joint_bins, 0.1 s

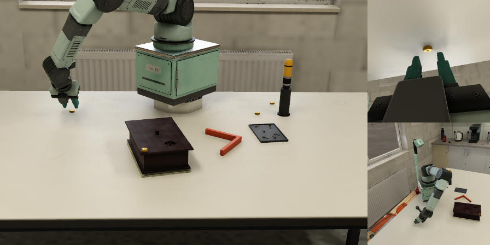R joints 79 70 -35 106 6 37 -55, -218 -348 39, -40 49 -78, -78 -63 0, 32. Camera 1315 -1418 710, -62 69 -38, 74 68 2

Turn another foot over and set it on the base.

123 138 125 118 125 141 135 87
